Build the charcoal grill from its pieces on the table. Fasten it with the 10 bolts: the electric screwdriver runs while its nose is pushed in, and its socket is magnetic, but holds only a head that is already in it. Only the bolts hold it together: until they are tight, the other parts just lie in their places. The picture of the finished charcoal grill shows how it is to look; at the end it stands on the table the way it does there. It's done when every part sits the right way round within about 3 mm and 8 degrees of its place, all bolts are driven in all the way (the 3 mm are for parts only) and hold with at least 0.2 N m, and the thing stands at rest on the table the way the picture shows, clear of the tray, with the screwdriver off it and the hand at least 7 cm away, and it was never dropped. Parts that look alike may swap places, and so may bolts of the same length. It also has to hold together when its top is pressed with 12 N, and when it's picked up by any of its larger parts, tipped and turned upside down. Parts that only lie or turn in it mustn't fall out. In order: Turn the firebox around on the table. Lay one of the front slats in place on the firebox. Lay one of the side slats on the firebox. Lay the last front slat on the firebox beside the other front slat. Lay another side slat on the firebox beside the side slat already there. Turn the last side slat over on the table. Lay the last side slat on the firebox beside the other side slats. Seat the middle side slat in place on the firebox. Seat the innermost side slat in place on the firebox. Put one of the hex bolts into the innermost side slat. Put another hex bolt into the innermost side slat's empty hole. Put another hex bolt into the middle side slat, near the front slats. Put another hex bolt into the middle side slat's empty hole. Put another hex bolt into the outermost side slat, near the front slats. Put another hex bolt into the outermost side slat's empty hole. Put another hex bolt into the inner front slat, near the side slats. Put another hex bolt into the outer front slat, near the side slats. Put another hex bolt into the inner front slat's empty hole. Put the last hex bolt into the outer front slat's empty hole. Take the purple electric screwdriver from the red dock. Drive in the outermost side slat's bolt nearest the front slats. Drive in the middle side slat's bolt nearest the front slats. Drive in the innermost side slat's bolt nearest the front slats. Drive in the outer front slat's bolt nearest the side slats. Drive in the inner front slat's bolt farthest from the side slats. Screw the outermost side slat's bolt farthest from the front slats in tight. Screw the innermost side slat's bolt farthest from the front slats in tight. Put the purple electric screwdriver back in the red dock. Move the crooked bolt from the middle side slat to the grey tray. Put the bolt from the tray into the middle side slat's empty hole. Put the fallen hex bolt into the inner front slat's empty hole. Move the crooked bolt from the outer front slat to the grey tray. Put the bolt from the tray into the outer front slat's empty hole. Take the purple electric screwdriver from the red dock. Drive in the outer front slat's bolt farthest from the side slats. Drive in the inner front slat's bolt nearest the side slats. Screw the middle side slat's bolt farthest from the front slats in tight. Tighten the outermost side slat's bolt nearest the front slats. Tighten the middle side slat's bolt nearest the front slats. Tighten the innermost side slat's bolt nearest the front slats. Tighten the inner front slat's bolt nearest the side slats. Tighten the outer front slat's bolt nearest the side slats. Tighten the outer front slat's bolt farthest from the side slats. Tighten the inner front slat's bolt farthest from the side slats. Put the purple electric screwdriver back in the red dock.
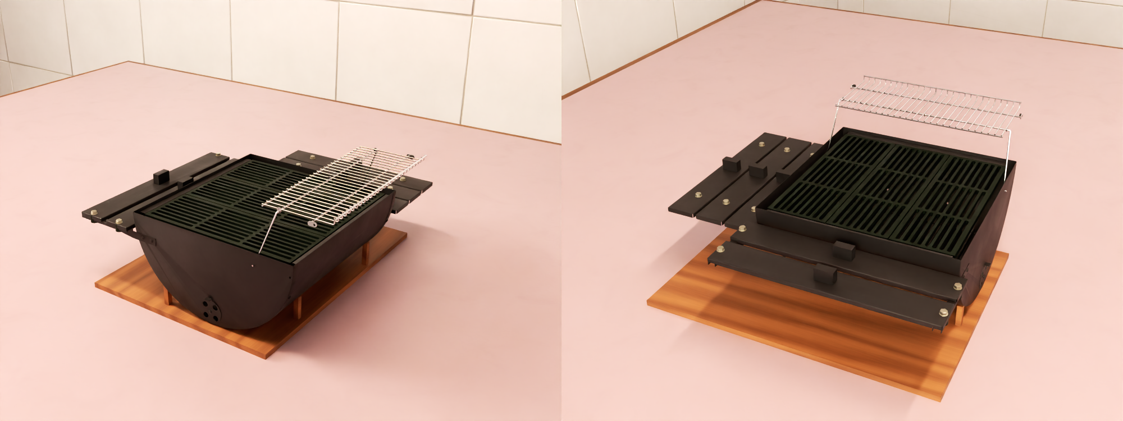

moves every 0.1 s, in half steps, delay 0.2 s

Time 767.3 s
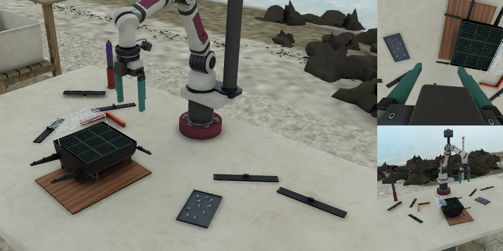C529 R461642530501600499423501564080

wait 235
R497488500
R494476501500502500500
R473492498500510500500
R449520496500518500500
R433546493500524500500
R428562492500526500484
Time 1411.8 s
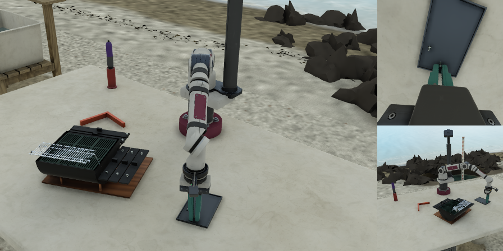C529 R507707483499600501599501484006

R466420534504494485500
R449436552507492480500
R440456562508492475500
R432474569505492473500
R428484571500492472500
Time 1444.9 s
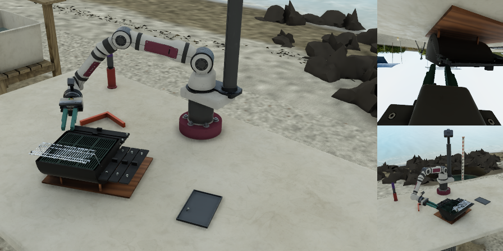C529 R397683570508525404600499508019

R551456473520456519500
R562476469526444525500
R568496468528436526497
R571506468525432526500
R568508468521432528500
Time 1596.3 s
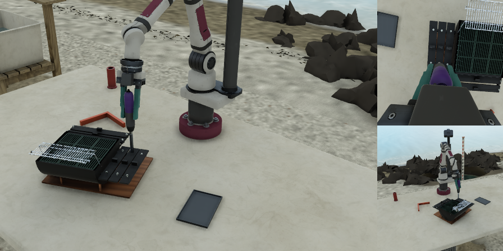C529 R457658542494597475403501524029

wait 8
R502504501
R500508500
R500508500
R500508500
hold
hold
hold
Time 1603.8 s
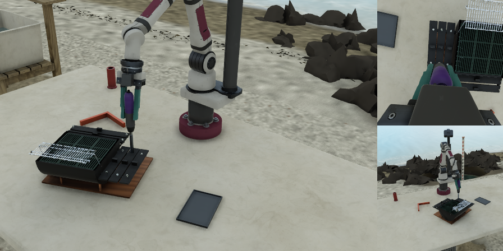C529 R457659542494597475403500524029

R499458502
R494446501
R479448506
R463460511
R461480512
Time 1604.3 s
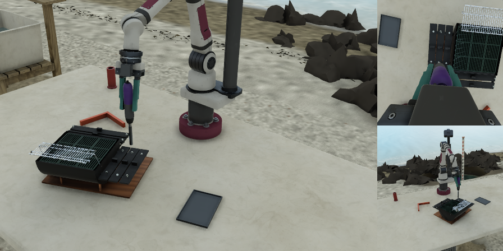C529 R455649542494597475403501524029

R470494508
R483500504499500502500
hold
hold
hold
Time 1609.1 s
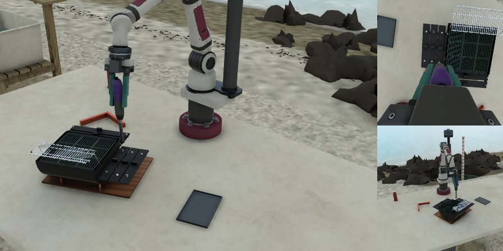C529 R448650544495597475403502524029

R500520500
R500514500
R500508500
R500504500
R500502500
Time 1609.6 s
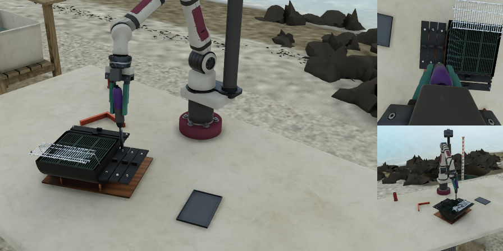C529 R448657544495597475403502524029

hold
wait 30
R500500500
R500502500
R500506500
R500508500
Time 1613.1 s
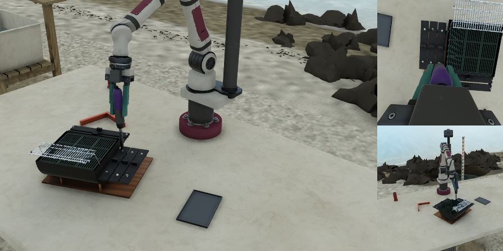C529 R448657544495597475403502524029

R502508501
R500508500
R500506500
hold
hold
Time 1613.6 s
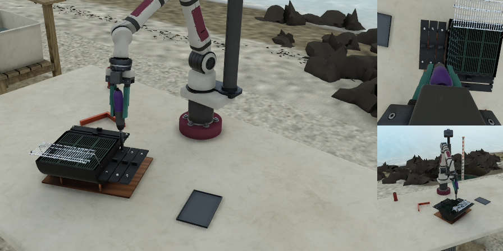C529 R448659544495597474403502524029

hold
hold
R500504500
R501504498
hold
hold
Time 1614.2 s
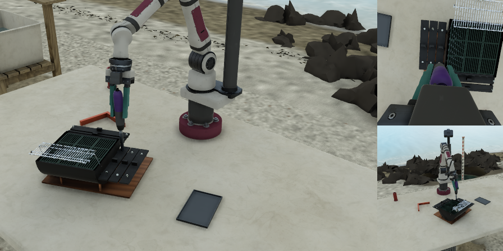C529 R448659544495597475403502524029

R500502500
R500500500
R502500501
R502500501
hold
hold
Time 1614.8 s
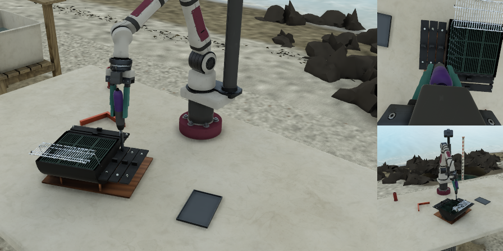C529 R449658544495597475403501524029

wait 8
R500502500
R500504500
R500506500
R500508500
R500508500
R500508500
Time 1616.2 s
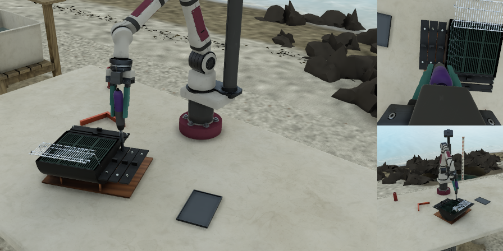C529 R449659544495597475403502524029

hold
hold
hold
hold
hold
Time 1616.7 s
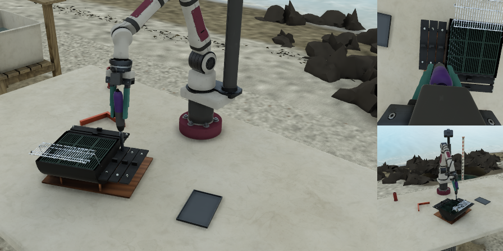C529 R449659544495597475403502524029

hold
hold
hold
R500504500
R500500500
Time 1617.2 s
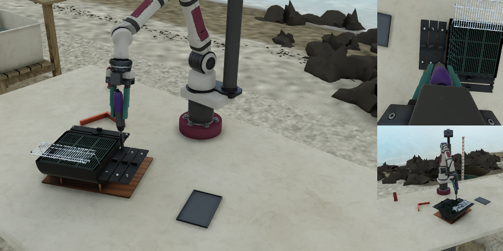C529 R449659544495597475403502524029

R500498500
hold
hold
hold
hold
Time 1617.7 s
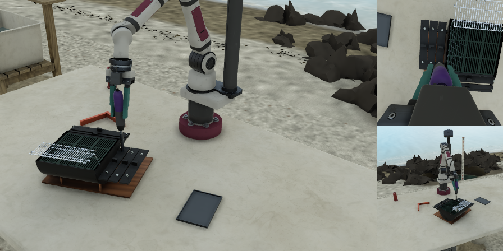C529 R449659544495597475403502524029

hold
hold
hold
hold
hold
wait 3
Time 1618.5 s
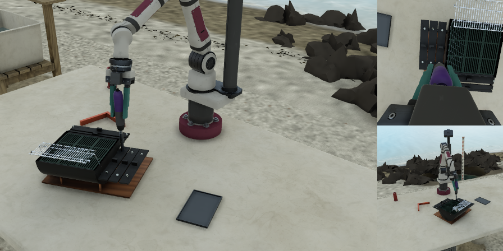C529 R449659544495597475403502524029

hold
hold
hold
hold
hold
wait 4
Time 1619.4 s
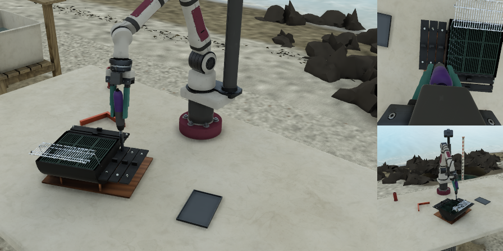C529 R449659544495597475403502524029

hold
hold
hold
hold
hold
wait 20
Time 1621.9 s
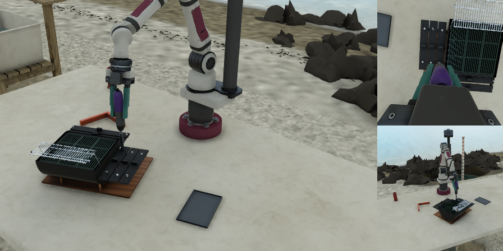C529 R449659544495597475403502524029

hold
R500500500
R500486500
R500468500
R499444504
R498432514
R495438537
R491456558
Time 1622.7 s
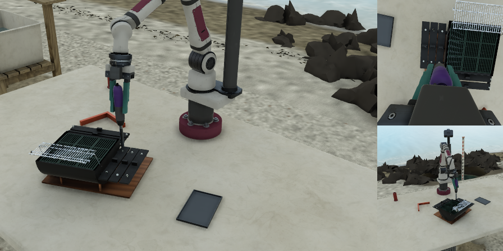C529 R449651545495597475403502524029

R494480555
R496496539502500501500
R498502522
hold
hold
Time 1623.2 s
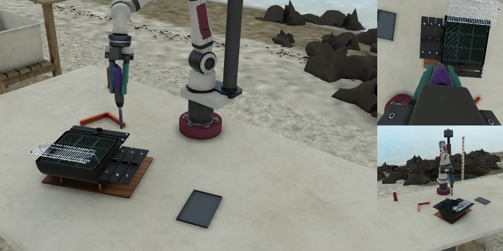C529 R447644556495597474403501524029

hold
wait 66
R500502500499500502500
R500506500497500500500
R502508501
R503508500
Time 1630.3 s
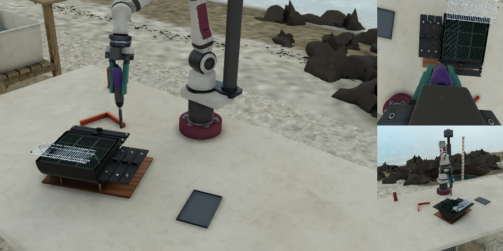C529 R447645557495596474403501524029

R504516498
R504526498
R504530501
R502526501
R500520500
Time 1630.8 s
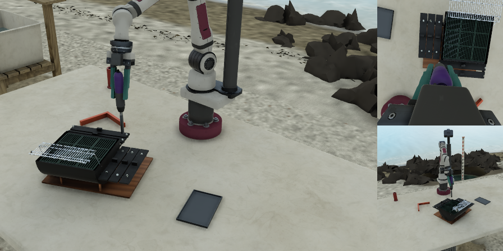C529 R448650556495596474403501524029

R500514500
R500508500
R500502500
R500500500
hold
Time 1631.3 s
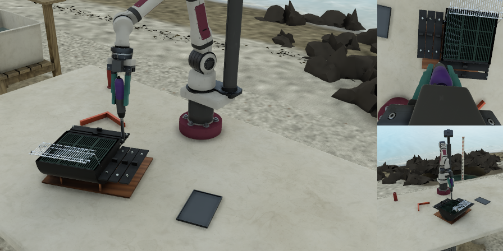C529 R448654556495596474403501524029

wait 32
R500500500
R500502500
R502504501
R502504501
hold
R500502503
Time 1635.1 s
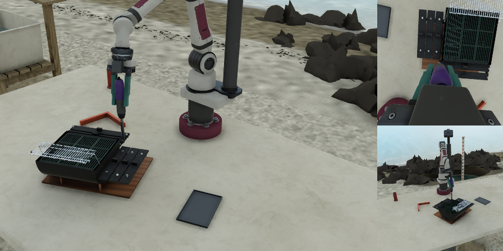C529 R448655556495596473403501524029

R502502504
R502502504
hold
R502502504
hold
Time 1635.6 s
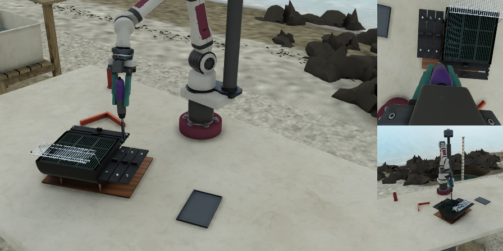C529 R448655557495596473403501524029

R500502503
R502500501
hold
hold
hold
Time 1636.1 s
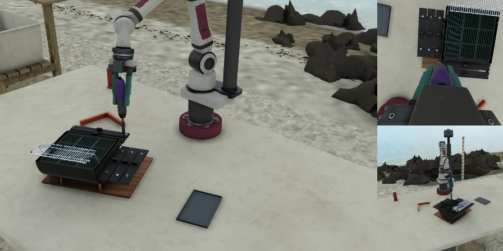C529 R449655558495596473403501524029

hold
hold
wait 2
R500496500
R500494500
R498494499
